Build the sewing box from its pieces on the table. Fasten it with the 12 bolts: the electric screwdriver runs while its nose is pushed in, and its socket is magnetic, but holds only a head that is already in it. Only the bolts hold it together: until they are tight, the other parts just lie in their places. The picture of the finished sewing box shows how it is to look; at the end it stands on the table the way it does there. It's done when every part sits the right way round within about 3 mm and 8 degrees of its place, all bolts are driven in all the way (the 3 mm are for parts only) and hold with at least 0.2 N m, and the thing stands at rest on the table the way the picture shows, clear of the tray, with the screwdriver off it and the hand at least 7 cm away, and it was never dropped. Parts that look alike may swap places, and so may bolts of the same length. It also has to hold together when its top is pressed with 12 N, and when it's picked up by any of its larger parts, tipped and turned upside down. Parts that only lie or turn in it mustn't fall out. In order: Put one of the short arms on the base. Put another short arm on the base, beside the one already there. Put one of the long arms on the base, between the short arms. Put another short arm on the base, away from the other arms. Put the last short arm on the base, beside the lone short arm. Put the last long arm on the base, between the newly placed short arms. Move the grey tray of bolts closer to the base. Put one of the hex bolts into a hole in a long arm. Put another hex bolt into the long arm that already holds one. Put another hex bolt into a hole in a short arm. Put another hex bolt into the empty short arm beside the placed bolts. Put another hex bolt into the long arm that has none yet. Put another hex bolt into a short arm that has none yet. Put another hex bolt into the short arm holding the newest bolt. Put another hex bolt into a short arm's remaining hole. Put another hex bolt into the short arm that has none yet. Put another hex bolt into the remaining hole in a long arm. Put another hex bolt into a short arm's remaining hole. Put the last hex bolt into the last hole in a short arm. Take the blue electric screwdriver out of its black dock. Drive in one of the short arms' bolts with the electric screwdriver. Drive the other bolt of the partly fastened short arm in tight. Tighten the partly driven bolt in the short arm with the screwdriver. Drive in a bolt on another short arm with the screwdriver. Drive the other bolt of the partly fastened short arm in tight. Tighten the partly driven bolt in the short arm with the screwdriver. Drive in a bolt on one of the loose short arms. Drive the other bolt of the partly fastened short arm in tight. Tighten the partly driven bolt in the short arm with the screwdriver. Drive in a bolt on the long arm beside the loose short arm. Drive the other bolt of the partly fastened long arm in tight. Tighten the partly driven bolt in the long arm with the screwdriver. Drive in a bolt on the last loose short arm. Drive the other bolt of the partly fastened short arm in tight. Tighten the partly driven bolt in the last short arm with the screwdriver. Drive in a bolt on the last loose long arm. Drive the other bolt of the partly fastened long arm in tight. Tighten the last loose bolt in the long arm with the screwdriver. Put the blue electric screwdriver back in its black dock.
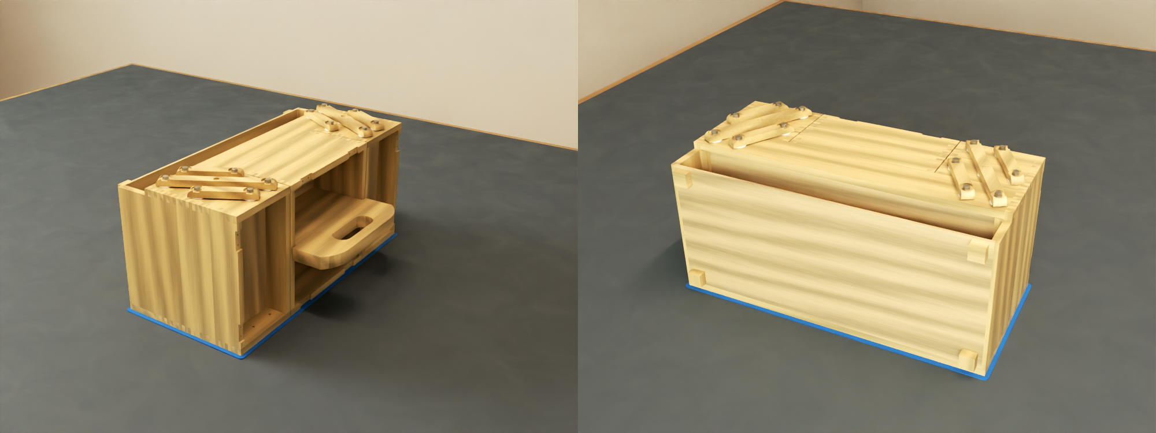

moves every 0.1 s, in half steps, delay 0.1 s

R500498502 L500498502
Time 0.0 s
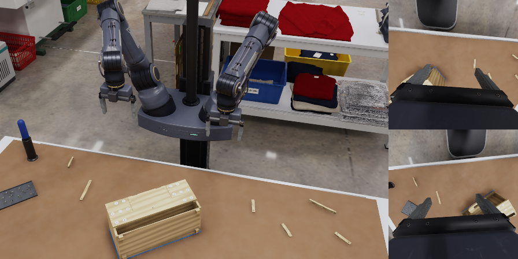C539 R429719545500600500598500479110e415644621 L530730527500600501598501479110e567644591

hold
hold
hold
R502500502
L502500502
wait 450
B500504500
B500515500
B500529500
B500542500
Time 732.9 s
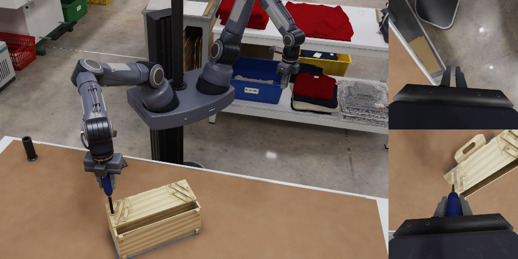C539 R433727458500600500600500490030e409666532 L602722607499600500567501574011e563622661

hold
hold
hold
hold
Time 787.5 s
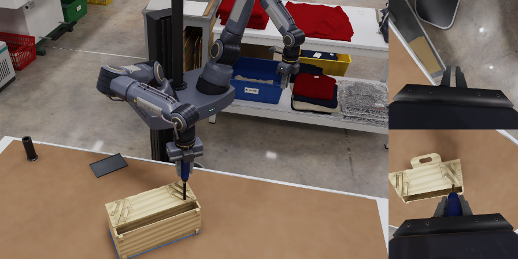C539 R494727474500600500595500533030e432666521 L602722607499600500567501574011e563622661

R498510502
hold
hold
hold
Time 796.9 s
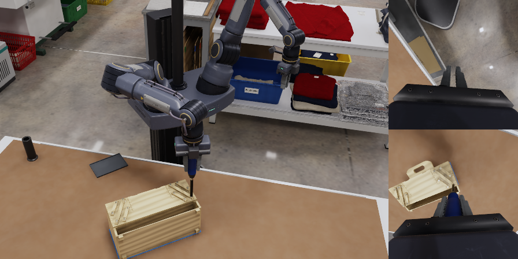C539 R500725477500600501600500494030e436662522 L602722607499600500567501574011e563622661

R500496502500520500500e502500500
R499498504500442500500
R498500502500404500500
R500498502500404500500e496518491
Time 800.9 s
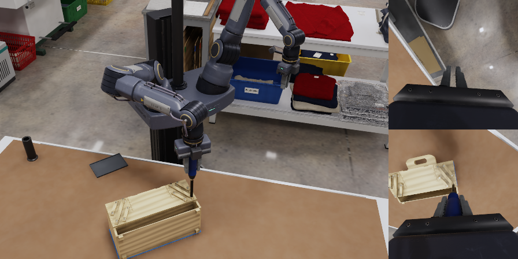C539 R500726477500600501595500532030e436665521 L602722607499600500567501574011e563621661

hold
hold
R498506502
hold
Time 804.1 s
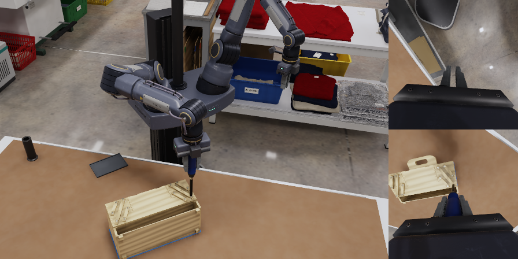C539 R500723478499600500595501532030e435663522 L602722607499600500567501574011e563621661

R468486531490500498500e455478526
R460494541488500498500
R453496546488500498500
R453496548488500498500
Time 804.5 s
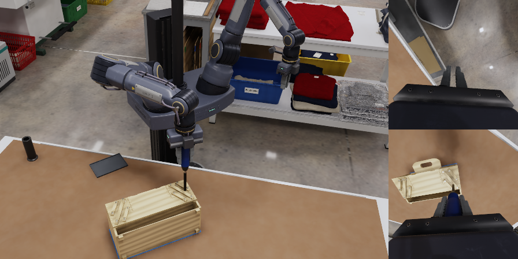C539 R492721485501600492595502532030e424656530 L602722607499600500567501574011e563622661

R450500550488500498500e443464555
R452502550488500498500
R457502547488500498500
R467504537490500498500
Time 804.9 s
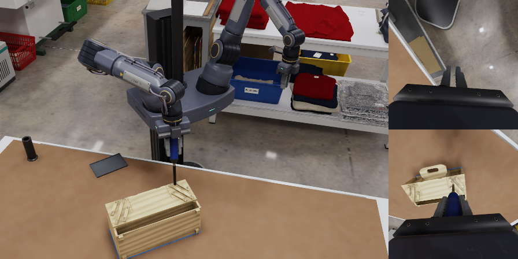C539 R482722495502598482595503532030e414648542 L602722607499600500567501574011e563622661

R482508523
R492508511498500500500
R498506502
R498502502
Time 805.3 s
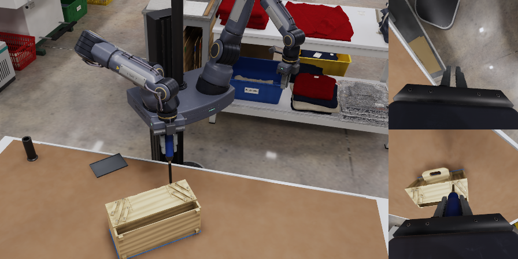C539 R480724498503598480595504532030e412646546 L602722607499600500567501574011e563622661

R500500502
hold
hold
hold
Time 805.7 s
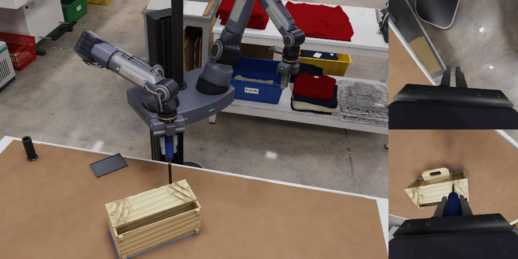C539 R480725498503598480595504532030e412646546 L602722607499600500567501574011e563622661

hold
R500498502
R498500502
R500502502
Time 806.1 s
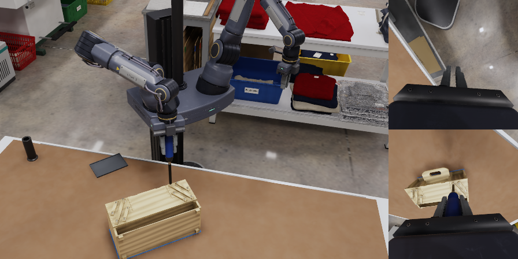C539 R480725498503598480595504532030e412646546 L602722607499600500567501574011e563622661

R500502502
R500500500502500500500
R500498498504500501500e498512487
R501498494508500501500
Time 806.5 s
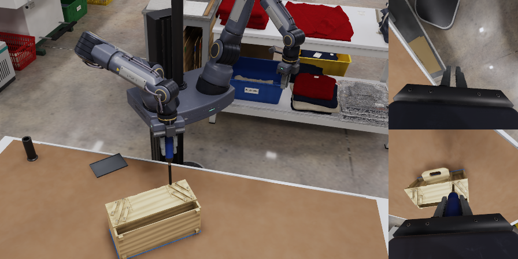C539 R480725497503598481595504532030e412647545 L602722607499600500567501574011e563622661

R502496490512500502500
R503496486514500503500
R503496486514500503500
R503496484516500503500
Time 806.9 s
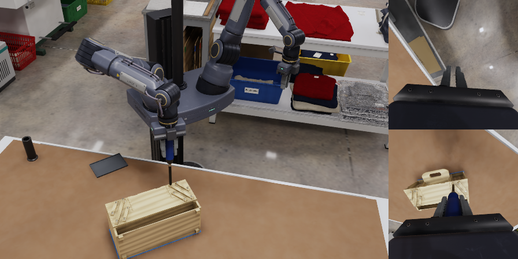C539 R480725494501600491595502532030e414652539 L602722607499600500567501574011e563622661

R503496486514500503500
R502496488510500502500
R501496492506490501500
R500498498504452501500e499522484
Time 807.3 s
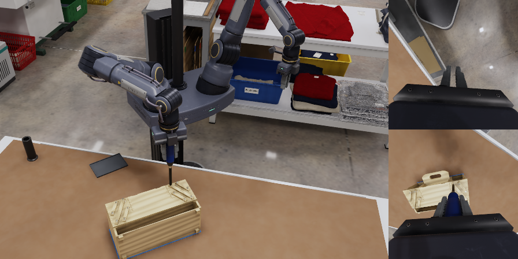C539 R481725491499600499594501535030e416655534 L602722607499600500567501574011e563622661

R500498502502416500500
R498498502500398500500e490530486
R500498502500418500500
R500498500500490500500
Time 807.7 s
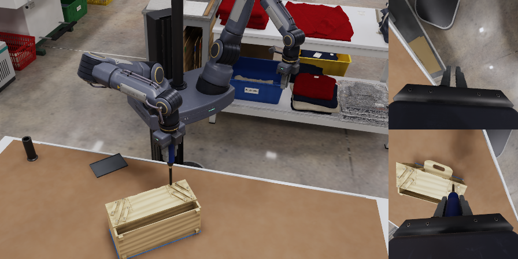C539 R481725491499600500560500580030e415659532 L602722607499600500567501574011e563622661

R500498502500562500500e507486505
R500496502498596500500
R500496502498604500500e510474510
R500496502500602500500
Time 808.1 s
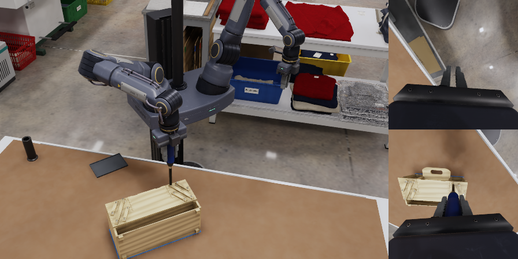C539 R481725491499600500592501538030e416656533 L602722607499600500567501574011e563622661

R500498502500604498500
R500498502500606500500e512478512
R500498502498586500500
R500498502498510500500
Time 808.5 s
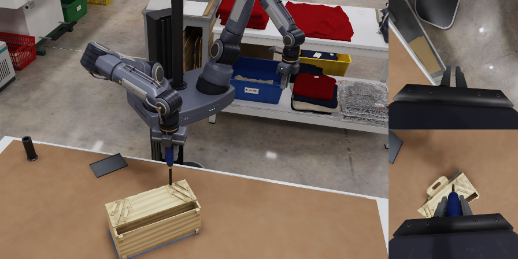C539 R481725491500600501595500469030e419651536 L602722607499600500567501574011e563622661

R500498502500436500500e492516490
R498498502500400500500
R498500502500406500500e488526488
R500500502498444500500
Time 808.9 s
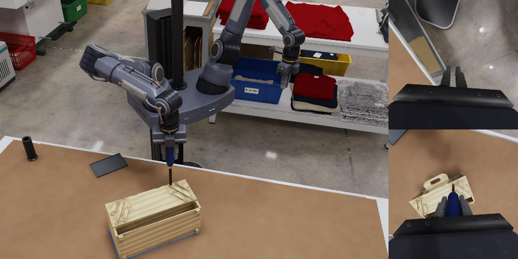C539 R481725491500600501599500517030e417654534 L602722607499600500567501574011e563621661

hold
R500500500500498500500
hold
hold
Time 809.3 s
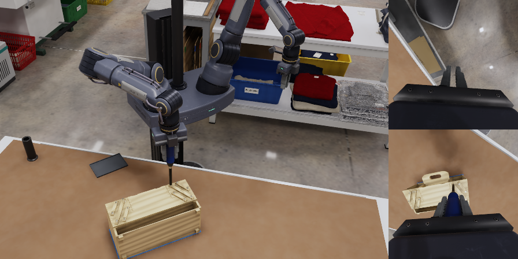C539 R481725491499600501595500533030e417656533 L602722607499600500567501574011e563622661

hold
R498500502
hold
R496498499
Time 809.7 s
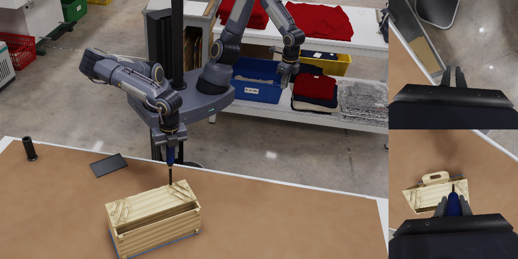C539 R481725491500600501595500532030e416656533 L602722607499600500567501574011e563622661

hold
hold
hold
hold
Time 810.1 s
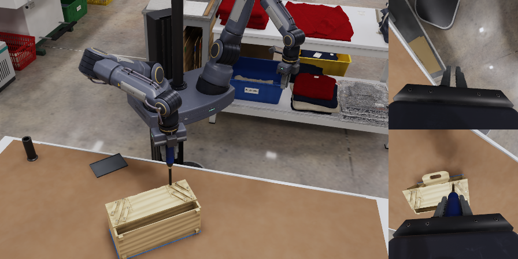C539 R481725491500600501595500532030e416656534 L602722607499600500567501574011e563622661

hold
hold
hold
R500500502
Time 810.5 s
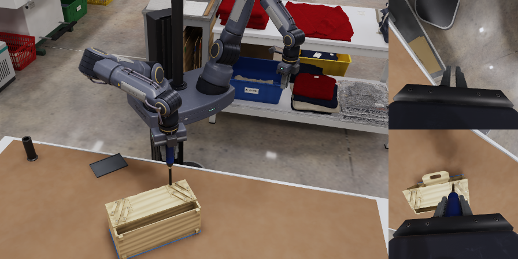C539 R481725491500600501595500532030e416656534 L602722607499600500567501574011e563622661

R501500504
hold
R500500502
hold
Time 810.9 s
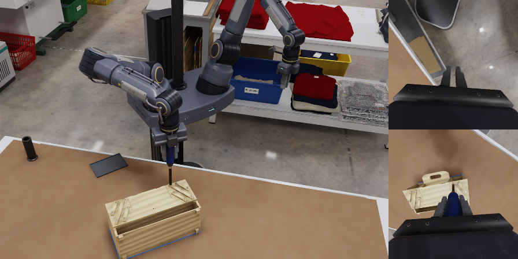C539 R481725491499600500595501532030e417656534 L602722607499600500567501574011e563622661

hold
hold
R500500500
hold
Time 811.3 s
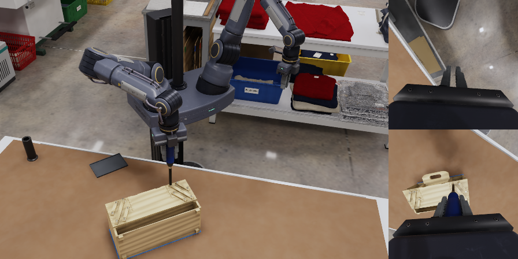C539 R481725491499600501595500532030e417656533 L602722607499600500567501574011e563622661

R502500502
hold
R501500504
R499500504
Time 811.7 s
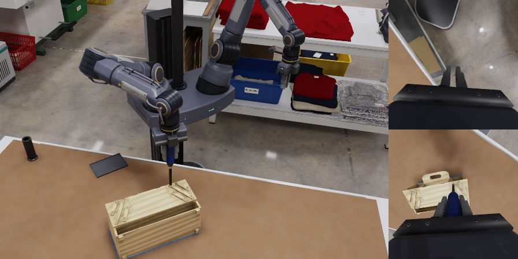C539 R481725491499600500595501532030e417656533 L602722607499600500567501574011e563622661

R497500504
hold
R498500502
R498500500
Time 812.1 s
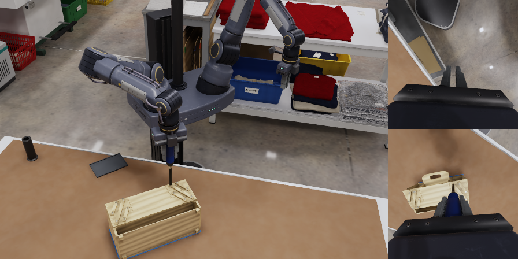C539 R481725491500600500595500532030e416655534 L602722607499600500567501574011e563622661

hold
R500500500
R502500500
hold
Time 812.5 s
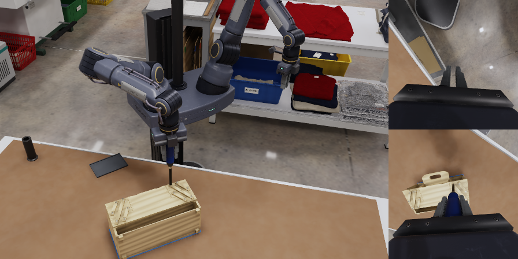C539 R481725491499600501595500532030e417656533 L602722607499600500567501574011e563622661

R504500503
R501500506
hold
hold
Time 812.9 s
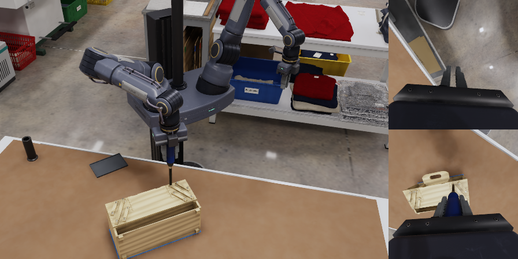C539 R481725491499600500595501532030e417655534 L602722607499600500567501574011e563622661

hold
R501500504
hold
hold
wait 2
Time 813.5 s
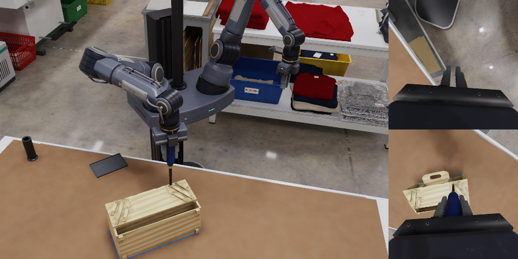C539 R481725491499600500595501532030e417655534 L602722607499600500567501574011e563622661

hold
hold
hold
hold
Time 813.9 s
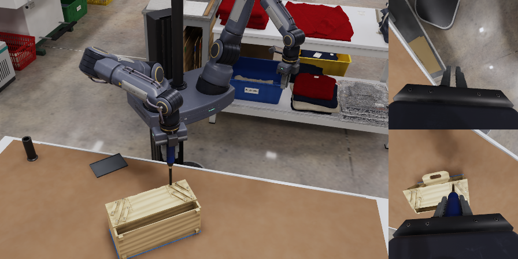C539 R481725491499600500595501532030e417655534 L602722607499600500567501574011e563622661

hold
hold
hold
hold
hold
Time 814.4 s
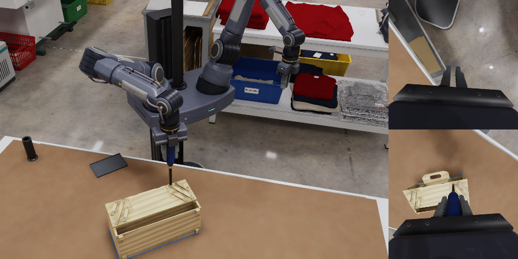C539 R481725491499600500595501532030e417655534 L602722607499600500567501574011e563622661

R500500502
R498504502
R498506500
R498508502
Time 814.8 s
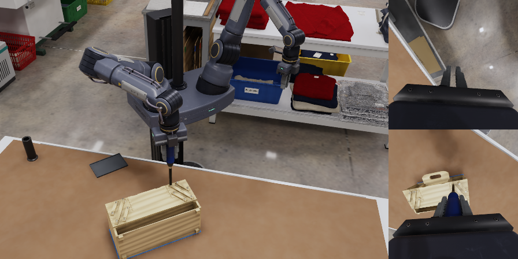C539 R481725491499600500595501532030e417656534 L602722607499600500567501574011e563622661

R500508502
R500508502
hold
hold
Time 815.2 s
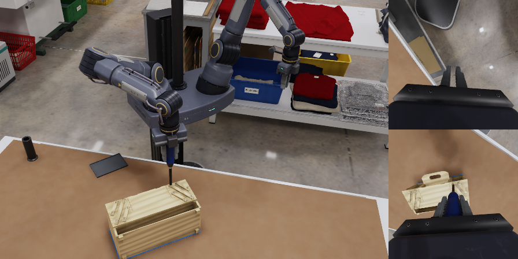C539 R481726491499600500595501532030e417656533 L602722607499600500567501574011e563622661

hold
hold
hold
R500506502
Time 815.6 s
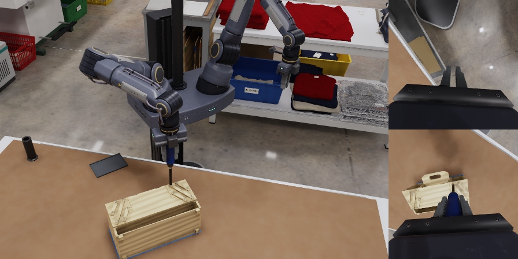C539 R481726491499600500595501532030e417656533 L602722607499600500567501574011e563622661

hold
R498506500
R498506500
R498508502
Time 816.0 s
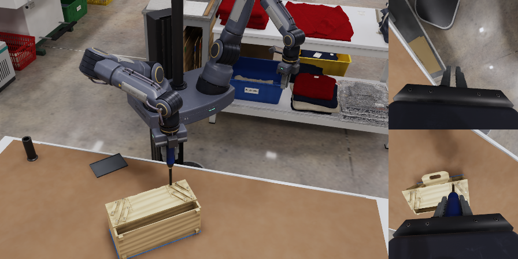C539 R481726491499600501595500532030e417656533 L602722607499600500567501574011e563622661

hold
R500506502
hold
hold
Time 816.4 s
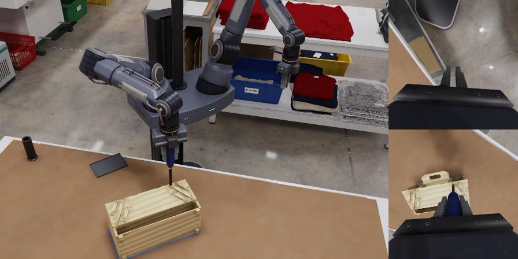C539 R481726491499600500595501532030e417656533 L602722607499600500567501574011e563622661

R498506500
hold
R498506502
hold
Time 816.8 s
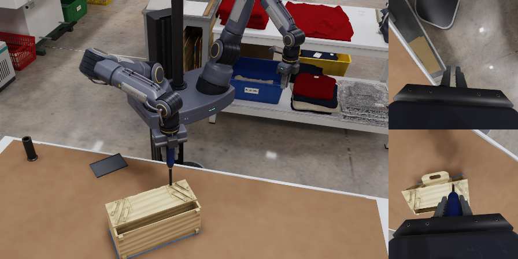C539 R481726491499600501595500532030e417656533 L602722607499600500567501574011e563622661

R500508502
hold
hold
hold
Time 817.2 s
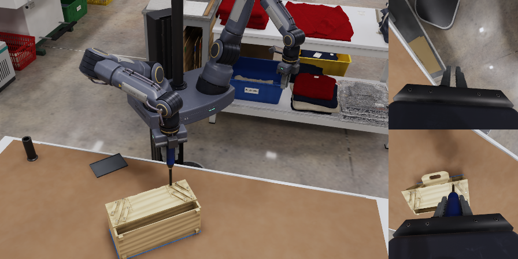C539 R481727491499600500595501532030e417656533 L602722607499600500567501574011e563622661

hold
hold
R500508502
hold
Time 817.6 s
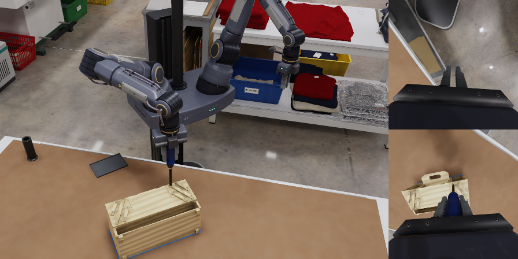C539 R481727491499600500595501532030e417656533 L602722607499600500567501574011e563622661

hold
hold
hold
hold
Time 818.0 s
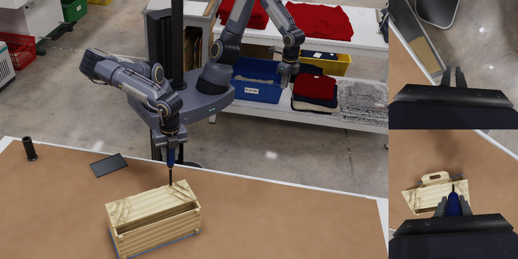C539 R481727491499600500595501532030e417656533 L602722607499600500567501574011e563622661

hold
R498506500
R498508500
hold
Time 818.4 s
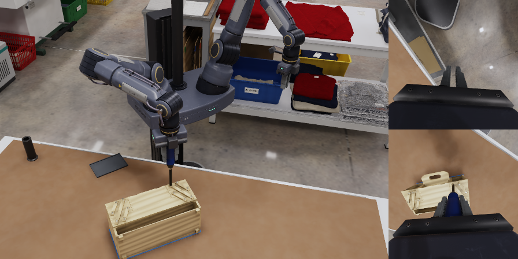C539 R481727491499600501595501532030e417656533 L602722607499600500567501574011e563622661

hold
hold
hold
R498508500
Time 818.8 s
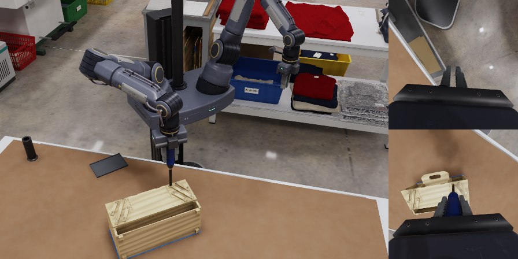C539 R481727491499600501594500533030e417656533 L602722607499600500567501574011e563622661

hold
R498510502
hold
hold
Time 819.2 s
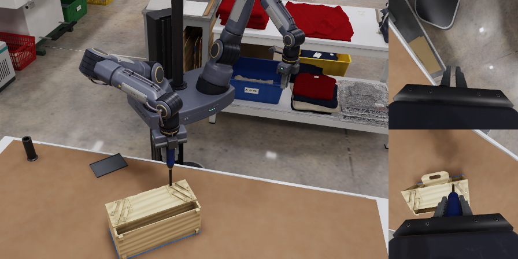C539 R481727491499600500595500533030e417656533 L602722607499600500567501574011e563622661

R498510500
hold
hold
hold
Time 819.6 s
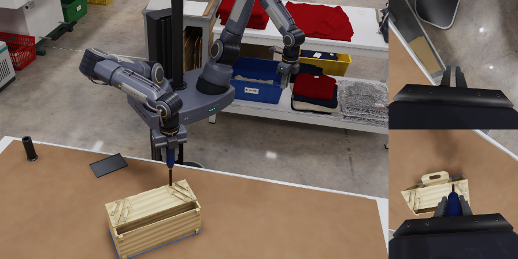C539 R481727491499600501595500533030e417656533 L602722607499600500567501574011e563622661

hold
hold
R498508500
R498506502
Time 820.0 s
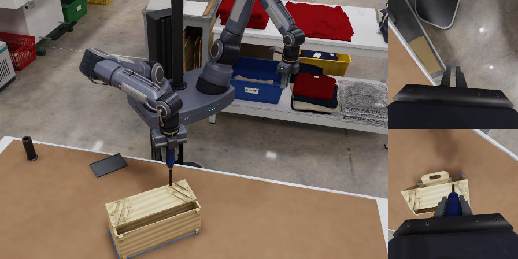C539 R481727491499600501595500533030e417656533 L602722607499600500567501574011e563622661

R498500502
R500494502
R500490502e498502500
R500486502
